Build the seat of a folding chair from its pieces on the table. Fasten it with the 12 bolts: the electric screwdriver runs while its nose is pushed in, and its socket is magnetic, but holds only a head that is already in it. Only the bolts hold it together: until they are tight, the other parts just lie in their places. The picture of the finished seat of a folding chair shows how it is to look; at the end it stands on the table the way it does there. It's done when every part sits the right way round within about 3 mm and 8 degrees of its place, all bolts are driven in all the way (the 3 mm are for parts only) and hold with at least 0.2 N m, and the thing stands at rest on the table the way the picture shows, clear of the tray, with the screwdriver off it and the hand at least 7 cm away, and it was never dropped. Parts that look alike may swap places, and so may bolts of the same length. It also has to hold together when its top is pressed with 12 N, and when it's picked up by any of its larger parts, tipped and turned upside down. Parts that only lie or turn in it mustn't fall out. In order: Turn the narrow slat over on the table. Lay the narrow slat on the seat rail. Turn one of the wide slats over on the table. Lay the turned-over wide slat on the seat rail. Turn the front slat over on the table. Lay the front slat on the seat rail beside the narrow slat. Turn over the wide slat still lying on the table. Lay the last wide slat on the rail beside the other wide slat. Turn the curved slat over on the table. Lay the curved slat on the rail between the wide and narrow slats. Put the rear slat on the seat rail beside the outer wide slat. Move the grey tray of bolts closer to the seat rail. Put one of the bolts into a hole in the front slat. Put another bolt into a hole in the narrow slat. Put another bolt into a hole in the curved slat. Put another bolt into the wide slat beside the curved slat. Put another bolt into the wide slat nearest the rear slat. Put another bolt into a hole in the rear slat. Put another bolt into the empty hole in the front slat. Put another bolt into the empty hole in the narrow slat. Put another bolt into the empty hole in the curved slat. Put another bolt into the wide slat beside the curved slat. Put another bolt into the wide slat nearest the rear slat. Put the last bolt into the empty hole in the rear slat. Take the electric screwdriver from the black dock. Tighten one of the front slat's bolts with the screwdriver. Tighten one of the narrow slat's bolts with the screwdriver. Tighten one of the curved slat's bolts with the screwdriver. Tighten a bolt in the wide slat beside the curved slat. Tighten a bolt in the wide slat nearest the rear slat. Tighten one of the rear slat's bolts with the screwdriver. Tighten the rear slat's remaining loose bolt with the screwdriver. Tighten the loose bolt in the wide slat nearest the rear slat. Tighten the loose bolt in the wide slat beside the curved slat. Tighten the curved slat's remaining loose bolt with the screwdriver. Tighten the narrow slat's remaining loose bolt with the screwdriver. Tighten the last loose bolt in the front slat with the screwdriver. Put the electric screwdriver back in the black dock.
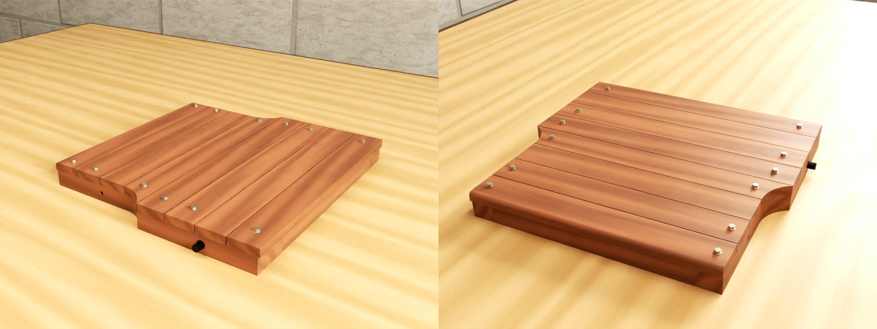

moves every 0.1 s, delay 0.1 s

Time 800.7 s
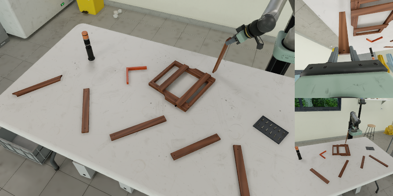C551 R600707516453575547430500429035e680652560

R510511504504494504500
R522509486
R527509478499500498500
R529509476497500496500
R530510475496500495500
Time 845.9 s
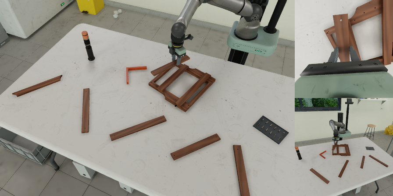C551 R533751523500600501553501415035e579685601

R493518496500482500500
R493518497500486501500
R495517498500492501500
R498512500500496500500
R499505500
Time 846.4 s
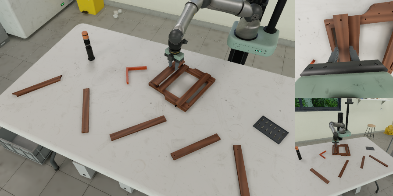C551 R530762521500600501574501433035e576692598

hold
hold
R500500500
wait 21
R499501500
R498502500500500501500
R498503500
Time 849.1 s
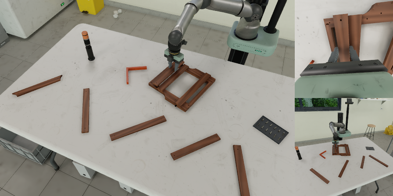C551 R530762521500600501575501433035e576693598

R499503500
R500504500
R500505500
R500504500
hold
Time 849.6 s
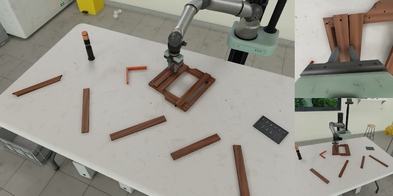C551 R529765521499600501574502433035e576694598

hold
R500500499
R501501499
R501501499
hold
hold
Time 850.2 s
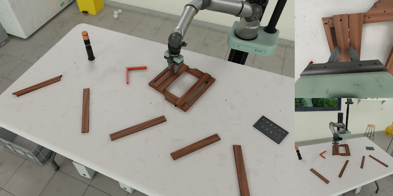C551 R529765520499600501575502433035e576695598

hold
hold
hold
hold
hold
hold
hold
hold
hold
hold
hold
hold
hold
hold
hold
hold
hold
hold
hold
hold
hold
hold
hold
hold
hold
hold
R501500499
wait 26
R500500500500500500514
R500500500500500500509
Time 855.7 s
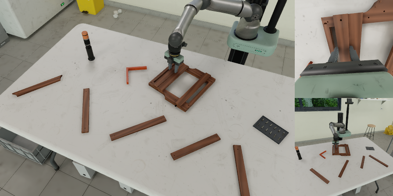C551 R529765520499600501575501433035e576695598

hold
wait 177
R500497500
R500490500
R502485499500501500500
R509487496501505498500
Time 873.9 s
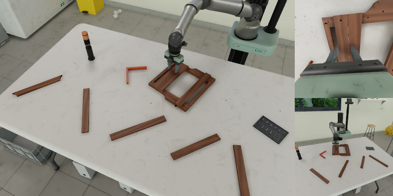C551 R529764520499600501575501433044e576694598

R518490493503510496512
R526493490504514495500
R531496488504516494500
R533497486504517494500
R533497484504518493500
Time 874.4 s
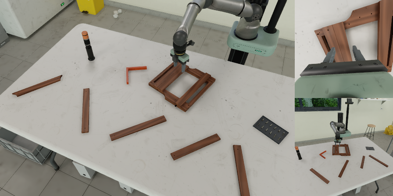C551 R540759516507600506560500420056e578690593

R533496482503517493500
R533497480503517493500
R534498478503517493500
R533499476502517492500
R533500475501517492500
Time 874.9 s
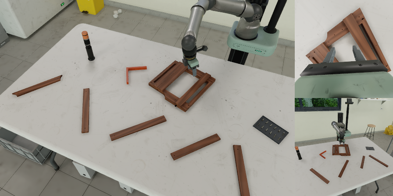C551 R559757506521597508530501405056e581689586

R533500473501517492500
R533499471500517492500
R532498469500517492500
R532498467499517492500
R530499465499518493500
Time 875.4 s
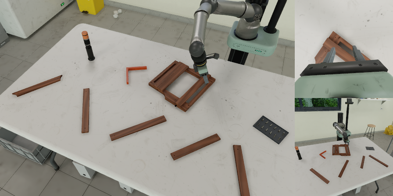C551 R577757491537593500498501400056e582691578

R527499465498517493500
R525499463498517493500e500515487
R524499461497517493500
R523500460496517493500
R523500459496517493500e502516486
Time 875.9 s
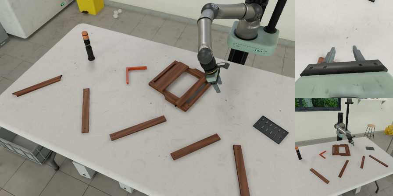C551 R592756471546587484465501406056e584697570

R520501458496518493500
R516500458495518494500
R515498457495517494500
R512499457495517494500
R509501456494518495500
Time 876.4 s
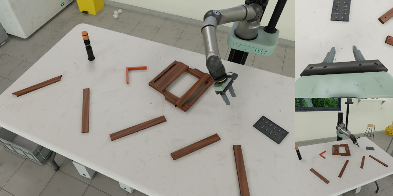C551 R603756448548579462437501423056e587703560

R507501457493518496500
R505502457493517496500
R503501458493517496500
R500502459493518497500
R497503460493518498500
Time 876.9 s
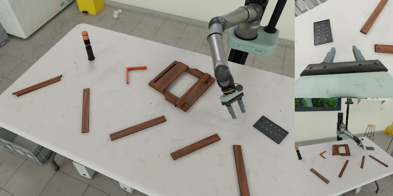C551 R608757425539569439415501447056e594707550

R495503461492518498500
R493503463492518498500
R491503465492517499500
R490503466492518500500
R488504468492518500500
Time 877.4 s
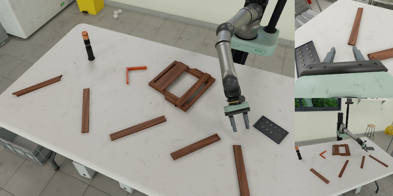C551 R606759404519559421402501478056e604710539

R487504469492518500500
R488507474493515501500
R494508484495510501500
R495509493
R497505497499502501500
